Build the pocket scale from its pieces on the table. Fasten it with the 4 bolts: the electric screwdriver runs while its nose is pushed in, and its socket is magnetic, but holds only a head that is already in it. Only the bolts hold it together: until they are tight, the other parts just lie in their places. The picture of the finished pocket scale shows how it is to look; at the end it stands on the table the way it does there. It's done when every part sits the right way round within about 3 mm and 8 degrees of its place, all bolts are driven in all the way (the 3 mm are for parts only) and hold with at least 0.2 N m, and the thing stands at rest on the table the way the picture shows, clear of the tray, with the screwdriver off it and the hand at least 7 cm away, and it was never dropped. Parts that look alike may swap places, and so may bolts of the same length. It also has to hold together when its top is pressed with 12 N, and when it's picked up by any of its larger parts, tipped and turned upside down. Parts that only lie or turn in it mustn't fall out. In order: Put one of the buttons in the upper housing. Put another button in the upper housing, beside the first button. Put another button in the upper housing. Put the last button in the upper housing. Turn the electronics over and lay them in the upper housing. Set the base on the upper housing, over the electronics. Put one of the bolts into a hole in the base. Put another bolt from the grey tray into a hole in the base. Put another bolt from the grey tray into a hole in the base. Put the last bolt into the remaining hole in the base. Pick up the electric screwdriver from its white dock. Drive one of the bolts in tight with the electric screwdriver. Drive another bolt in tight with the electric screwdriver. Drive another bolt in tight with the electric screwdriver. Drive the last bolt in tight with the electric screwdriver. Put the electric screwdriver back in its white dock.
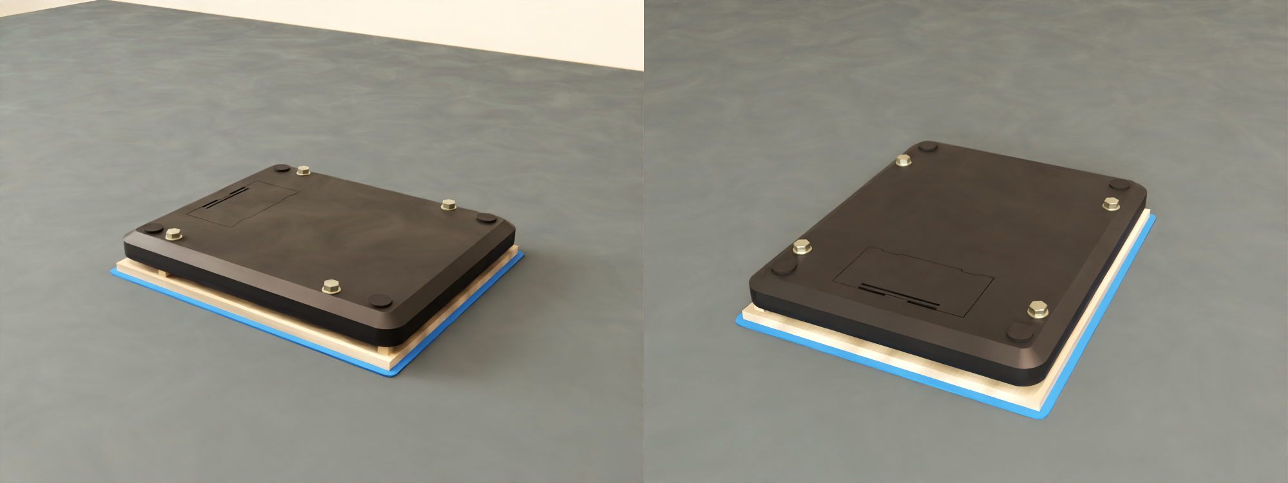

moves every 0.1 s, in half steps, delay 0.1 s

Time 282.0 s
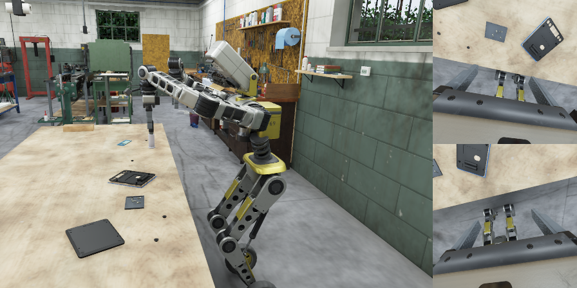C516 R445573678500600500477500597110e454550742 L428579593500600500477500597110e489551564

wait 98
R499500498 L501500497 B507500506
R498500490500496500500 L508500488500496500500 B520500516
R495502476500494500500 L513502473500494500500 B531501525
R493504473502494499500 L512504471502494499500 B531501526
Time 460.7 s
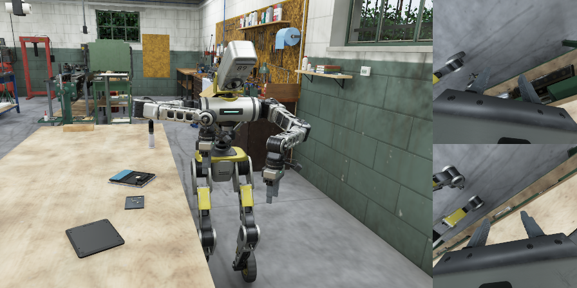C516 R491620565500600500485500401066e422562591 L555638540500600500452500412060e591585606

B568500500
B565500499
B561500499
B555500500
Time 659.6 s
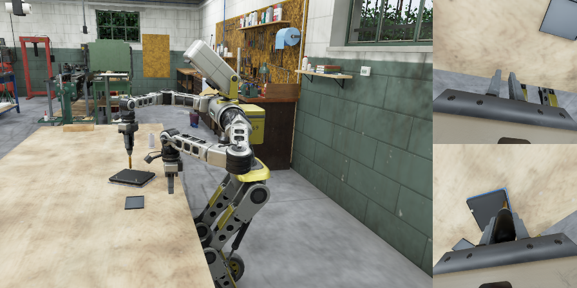C516 R389623655500600500532500595032e428567715 L456635547499600500480500598017e518587510

R499516498
R499516498498500501500
R498516501
R500512500
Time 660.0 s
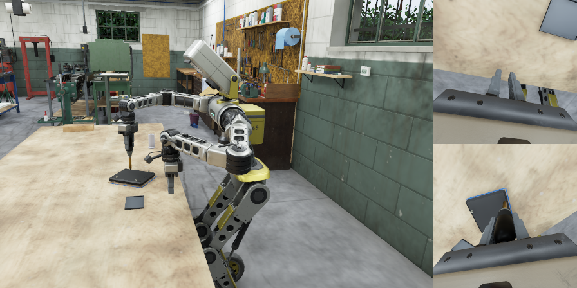C516 R389624655500600501532499595032e428567715 L456635547499600500480500598017e518587510

hold
hold
R499512498
hold
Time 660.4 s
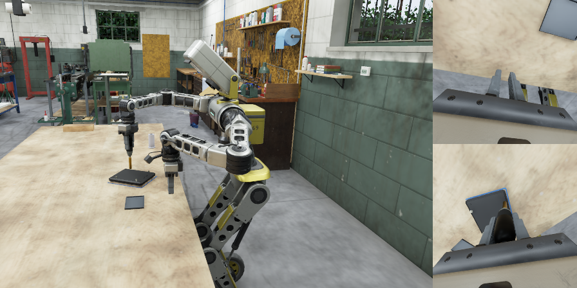C516 R389624655500600500532500595032e428567715 L456635547499600500480500598017e518587510

R499512498
hold
R500514500
hold
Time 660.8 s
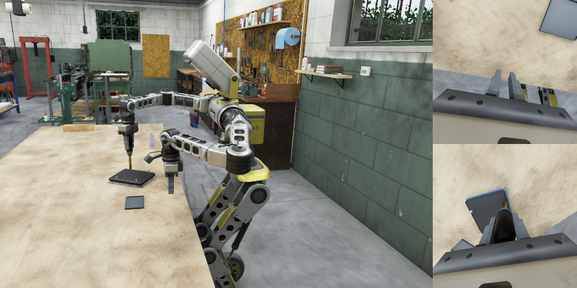C516 R389624655500600500532499595032e428567715 L456635547499600500480500598017e518587510

hold
hold
R500514500
hold
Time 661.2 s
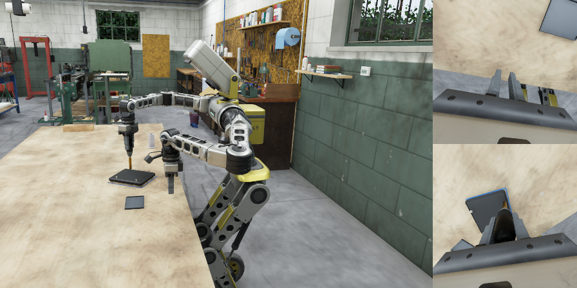C516 R389625655500600500532500595032e428568715 L456635547499600500480500598017e518587510

R500514500
hold
R499514498
hold
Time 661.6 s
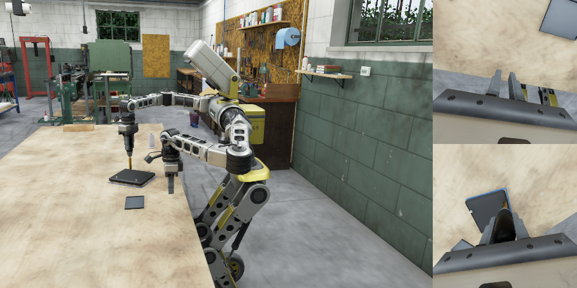C516 R389625655500600500532500595032e428568716 L456635547499600500480500598017e518587510

R499516498
hold
hold
R502516499
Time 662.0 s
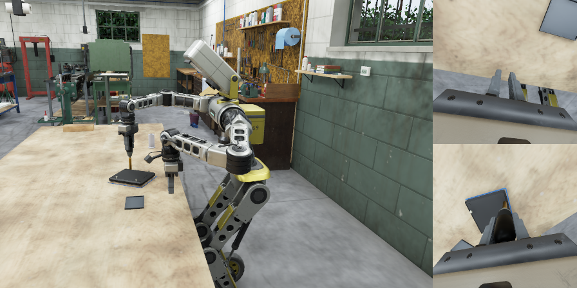C516 R389625655500600500532499595032e428568715 L456635547499600500480500598017e518587510

hold
R500516500
hold
R499516498
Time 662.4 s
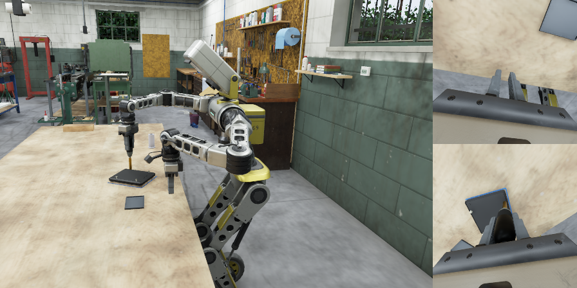C516 R389625655500600500532500595032e428568715 L456635547499600500480500598017e518587510

hold
hold
hold
hold
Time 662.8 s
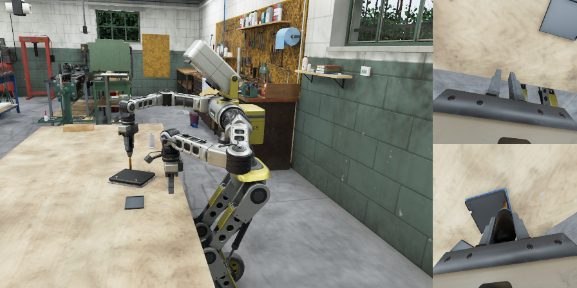C516 R389625655500600501532499595032e428568715 L456635547499600500480500598017e518587510

hold
hold
hold
hold
